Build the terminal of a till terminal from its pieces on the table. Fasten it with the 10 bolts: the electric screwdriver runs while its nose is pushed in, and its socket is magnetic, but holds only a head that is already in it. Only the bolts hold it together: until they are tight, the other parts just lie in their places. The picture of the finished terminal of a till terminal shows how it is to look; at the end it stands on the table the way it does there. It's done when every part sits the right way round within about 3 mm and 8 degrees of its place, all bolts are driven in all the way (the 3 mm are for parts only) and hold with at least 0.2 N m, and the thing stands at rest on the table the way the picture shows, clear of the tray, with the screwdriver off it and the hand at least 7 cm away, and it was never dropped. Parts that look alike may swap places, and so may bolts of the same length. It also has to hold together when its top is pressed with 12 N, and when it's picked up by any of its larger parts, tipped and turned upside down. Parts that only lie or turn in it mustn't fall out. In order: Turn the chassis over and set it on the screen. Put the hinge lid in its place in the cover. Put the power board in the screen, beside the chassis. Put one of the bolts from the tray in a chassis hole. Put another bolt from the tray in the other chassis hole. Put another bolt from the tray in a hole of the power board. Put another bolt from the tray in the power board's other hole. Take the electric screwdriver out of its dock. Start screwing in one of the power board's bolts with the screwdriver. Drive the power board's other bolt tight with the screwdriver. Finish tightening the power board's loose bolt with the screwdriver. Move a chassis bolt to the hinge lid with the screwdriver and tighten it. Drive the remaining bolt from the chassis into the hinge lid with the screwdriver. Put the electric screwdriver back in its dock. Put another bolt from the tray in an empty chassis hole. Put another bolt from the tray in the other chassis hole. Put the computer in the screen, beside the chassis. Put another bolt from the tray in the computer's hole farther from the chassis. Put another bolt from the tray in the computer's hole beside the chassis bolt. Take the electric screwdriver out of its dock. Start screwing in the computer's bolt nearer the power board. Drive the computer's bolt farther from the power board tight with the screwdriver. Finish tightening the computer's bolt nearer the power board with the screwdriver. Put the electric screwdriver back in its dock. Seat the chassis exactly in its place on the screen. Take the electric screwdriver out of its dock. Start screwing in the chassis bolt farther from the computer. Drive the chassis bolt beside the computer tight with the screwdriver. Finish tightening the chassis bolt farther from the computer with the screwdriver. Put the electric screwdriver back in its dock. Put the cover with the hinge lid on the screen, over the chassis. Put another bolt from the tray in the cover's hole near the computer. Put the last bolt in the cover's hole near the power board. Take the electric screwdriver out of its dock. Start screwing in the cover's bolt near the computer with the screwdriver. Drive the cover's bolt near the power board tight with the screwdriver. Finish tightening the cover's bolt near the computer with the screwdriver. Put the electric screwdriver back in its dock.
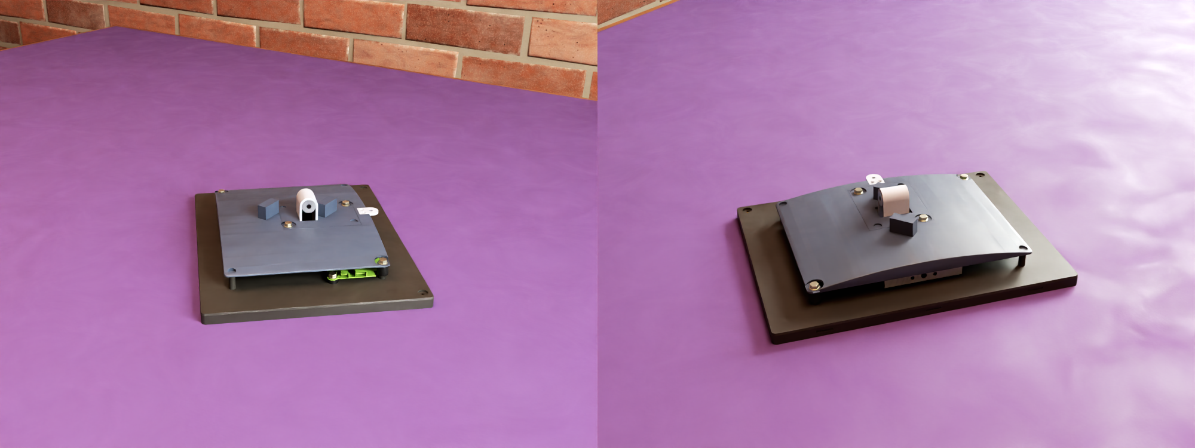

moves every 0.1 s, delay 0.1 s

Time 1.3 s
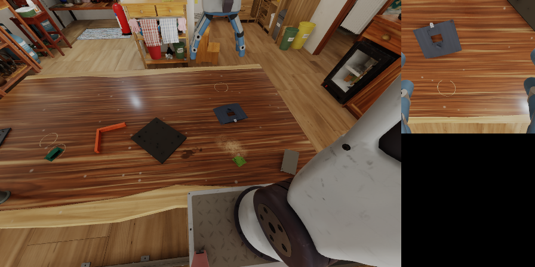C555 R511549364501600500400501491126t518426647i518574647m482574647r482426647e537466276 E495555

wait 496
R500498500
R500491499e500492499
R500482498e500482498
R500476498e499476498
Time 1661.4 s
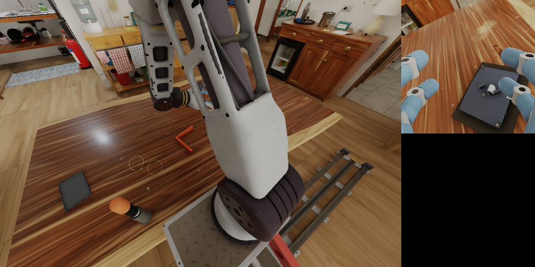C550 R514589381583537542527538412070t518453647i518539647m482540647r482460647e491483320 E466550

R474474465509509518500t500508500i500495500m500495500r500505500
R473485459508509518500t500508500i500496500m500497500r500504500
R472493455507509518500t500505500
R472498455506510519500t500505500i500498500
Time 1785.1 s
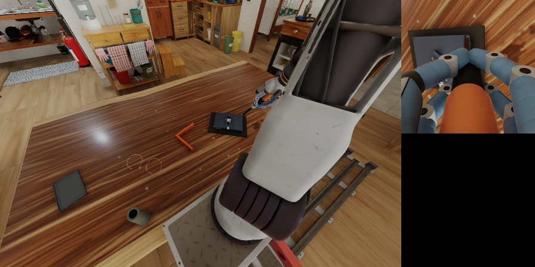C550 R571605392470591529592536482000t520496645i518507646m482506645r482494647e555481319 E466550

R500479500e505479499
R499485501
R499493502
hold
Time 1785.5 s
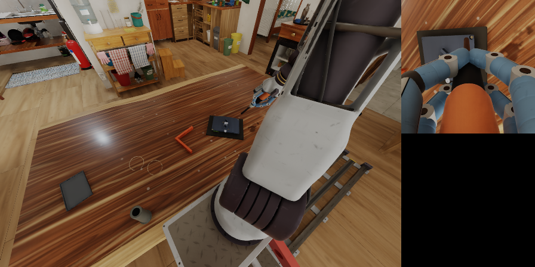C550 R570605395470591529592536482000t520496645i518507646m482506645r482494647e555480320 E466550

hold
hold
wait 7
R500496500500499500500
R501489500500497499500
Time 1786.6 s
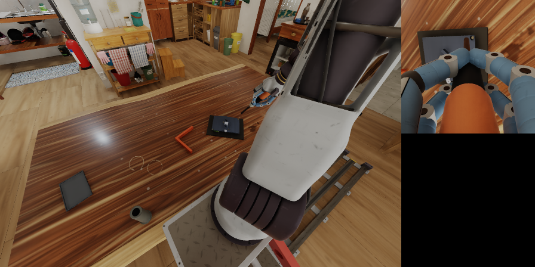C550 R570605395470591529592536482000t520496645i518507646m482506645r482494647e555480320 E466550

R500478500501490498500
R498467498503482496500
R490463493505471494500
R480469484506461493500
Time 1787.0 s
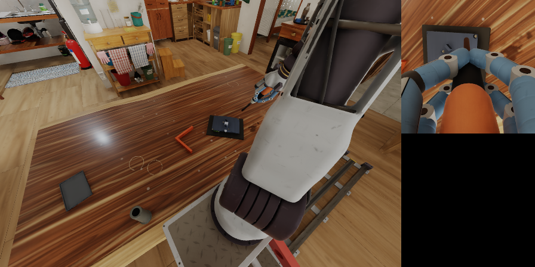C550 R569595394469592526595532500000t520496645i518507646m482506645r482494647e551476314 E466550

R471479477507453492500
R466489473508450492500
R463495472509448492500
R462498472509447493500
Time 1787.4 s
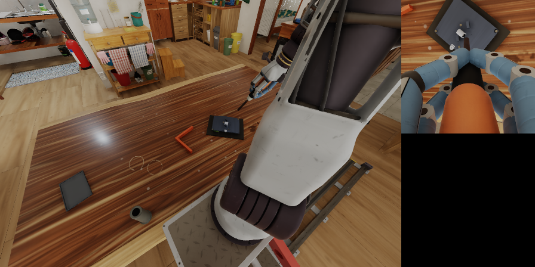C550 R557587384467593514575518563000t520496645i518507646m482506645r482494647e543472307 E466550

R461497472509447494500
R459496472509447495500
R457495470509447496500e482490480
R457496469509447497500
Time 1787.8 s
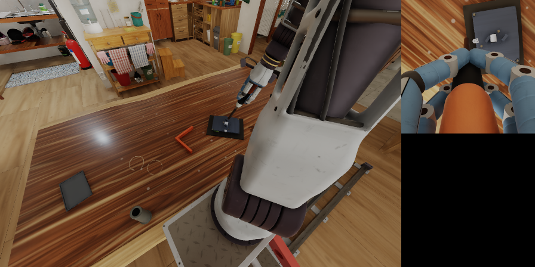C550 R540586372470595501510502599000t520496645i518507646m482506645r482494647e535469299 E466550

R457496467509447498500
R456496465509447498500
R456496463509447499500
R456497464508447499500
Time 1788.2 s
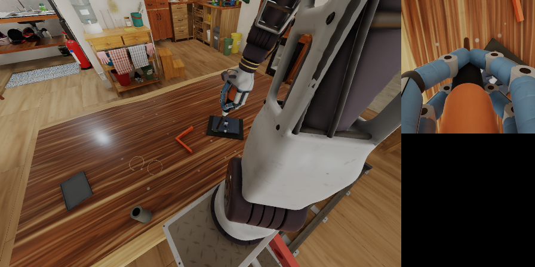C550 R522586358476597493438491578000t520496645i518507646m482506645r482494647e528467287 E466550

R456498462508446500500
R456498459507446501500
R455499457507447501500
R454499457507447501500
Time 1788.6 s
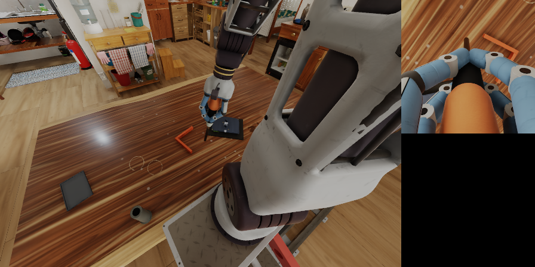C550 R503586341485598488402486510000t520496645i518507646m482506645r482494647e528466274 E466550

R455499456506447502500
R456500457505446502500
R457500456505447502500
R459499455505448502500
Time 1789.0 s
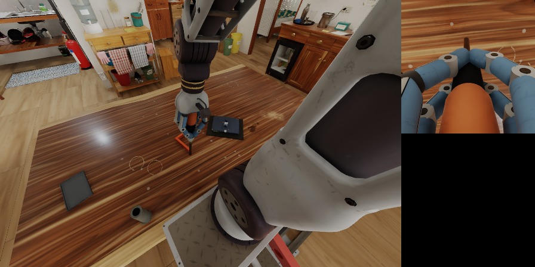C550 R487586326492599489417487445000t520496645i518507646m482506645r482494647e531466269 E466550

R459497453505448502500
R458495453504448502500
R459494453503448502500
R462496453503450502500
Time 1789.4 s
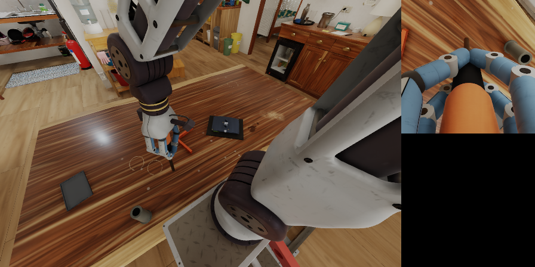C550 R468585304499600494488494401000t520496645i518507646m482506645r482494647e535466271 E466550

R463498452503456502500
R462499453502465502500
R463502456500476501500
R466505462499487501500
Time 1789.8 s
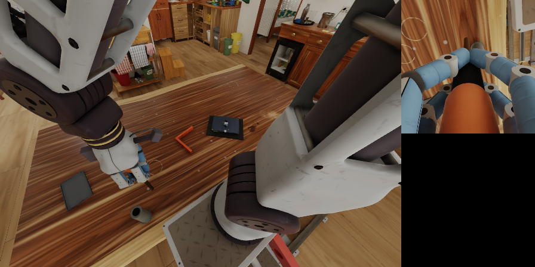C550 R453585285500600499545499411000t520496645i518507646m482506645r482494647e526466275 E466550

R473509472499495501500
R484512485
R493512495
hold
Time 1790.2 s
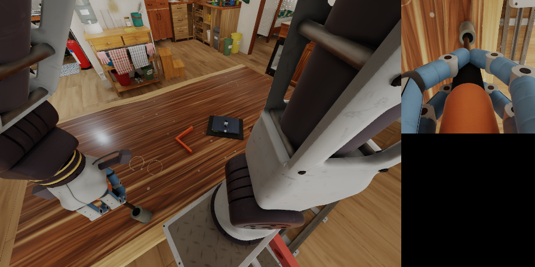C550 R444589275500600498553499415000t520496645i518507646m482506645r482494647e517466275 E466550

R499501500
hold
hold
hold
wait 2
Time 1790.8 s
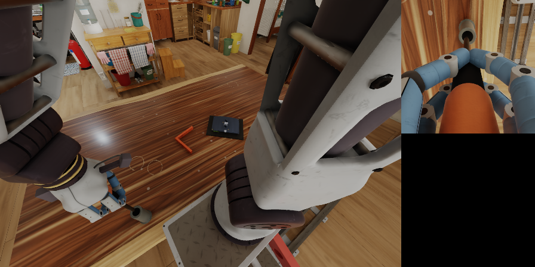C550 R444590275500600498552498415000t520496645i518507646m482506645r482494647e516466275 E466550

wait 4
R500500500
R500507500
R500517501
R501532501
R502543500
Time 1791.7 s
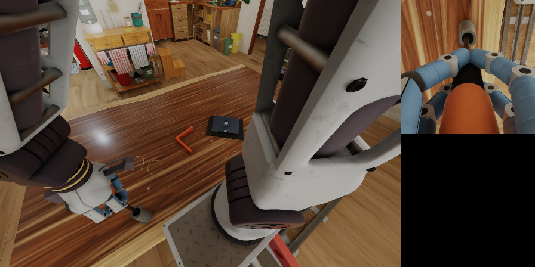C550 R443598275500600498552498415000t520496645i518507646m482506645r482494647e510467275 E466550

R502546500
R501542500
R500531500
R500520500
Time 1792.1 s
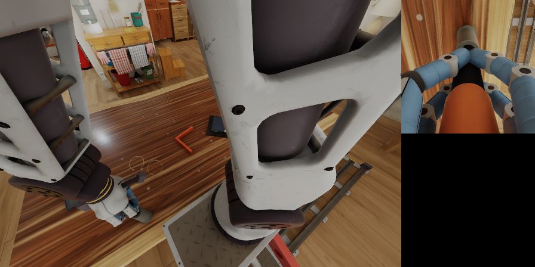C550 R444615275500600498552498415000t520496645i518507646m482506645r482494647e493472275 E466550

R499508500
R499502500
hold
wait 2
R500500500
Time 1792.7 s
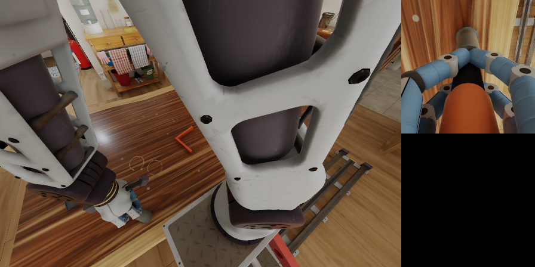C550 R444618275500600498552498415000t520496645i518507646m482506645r482494647e490472276 E466550

R500502499
R500504499
R500505500
R500505501
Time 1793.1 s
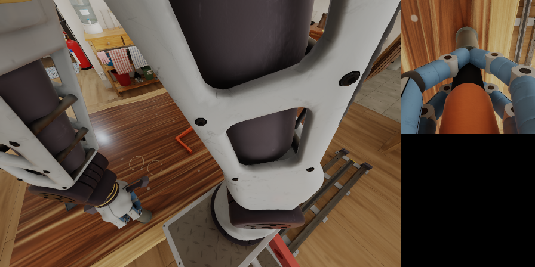C550 R444619275500600497552498415000t520496645i518507646m482506645r482494647e488473276 E466550

R500499500
hold
hold
hold
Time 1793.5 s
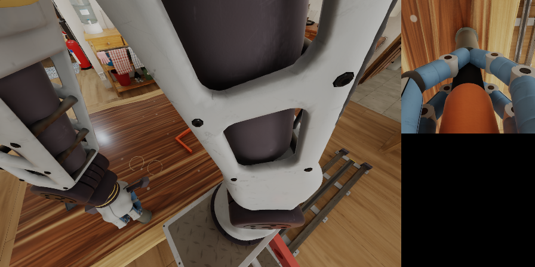C550 R444619275500600497552498415000t520496645i518507646m482506645r482494647e489473275 E466550

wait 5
R500500500
Rt499502498i500491495m500493496r500510494
Rt499487501i500508499m500510500r500492499
Rt499478502i500521501m500522501r500477500
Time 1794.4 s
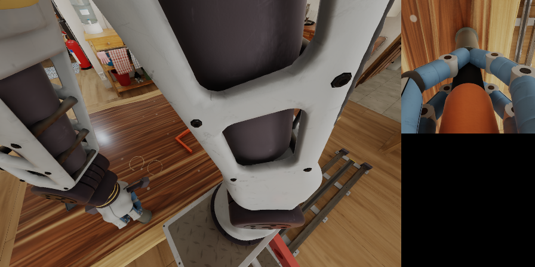C550 R444620275500600497552498415000t520494644i518508645m482507645r482493646e488473276 E466550

Rt499475502i500524501m500525501r500474500
Rt499481501i500521501m500521501r500478500
Rt499492500i500509500m500509500r500491500
R500501500t500498500i500502500m500502500r500498500
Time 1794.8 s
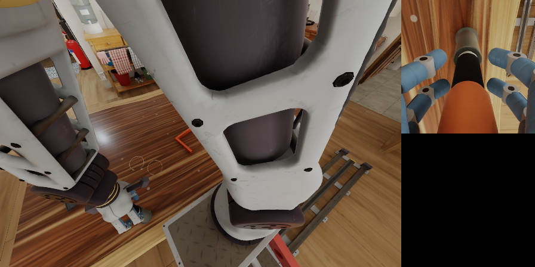C550 R444619275500600497552498415046t519469647i518531646m482531646r482469646e489473275 E466550

R500500500t500499500i500501500m500501500r500499500
R501495500
R501488500
R500479501
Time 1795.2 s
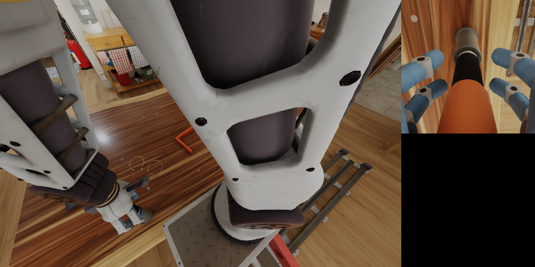C550 R444617275500600498552498415050t518467647i518533646m482532646r482467646e491472275 E466550

R500470501
R500464501
R499461501
R499462500
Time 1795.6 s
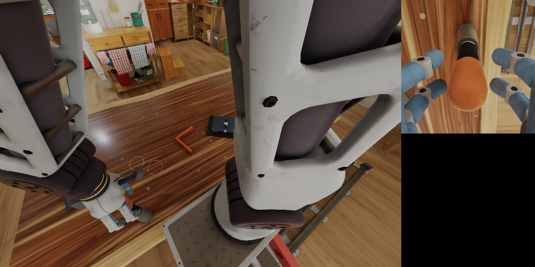C550 R444603275499600498552498415050t518467647i518533646m482533646r482467646e505468275 E466550

R499464499
R500473499
R500482499
R500491500
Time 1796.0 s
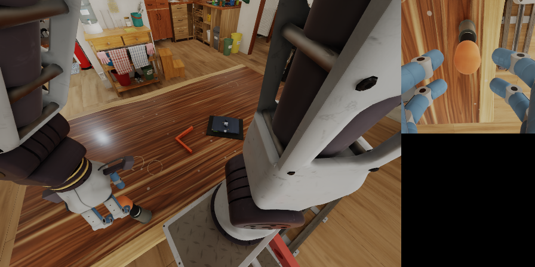C550 R444591275499600498552498415050t518467647i518533646m482533646r482467646e515466275 E466550

hold
R500500500
hold
hold
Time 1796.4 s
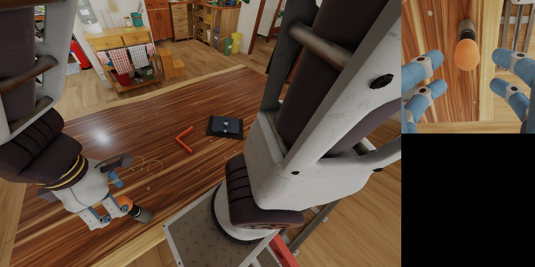C550 R444590275500600498552498415050t518467647i518533646m482533646r482467646e516466275 E466550

hold
hold
hold
hold
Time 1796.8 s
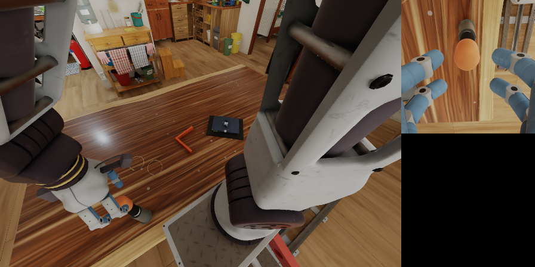C550 R444590275500600498552498415050t518467647i518533646m482533646r482467646e516466275 E466550

hold
hold
hold
hold
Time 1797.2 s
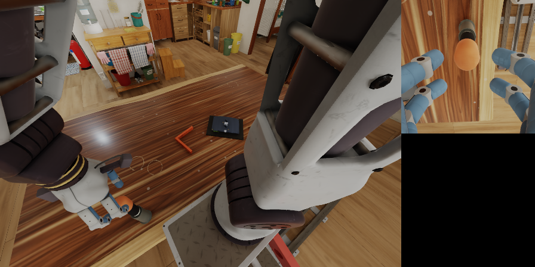C550 R444590275500600498552498415050t518467647i518533646m482533646r482467646e516466275 E466550

done
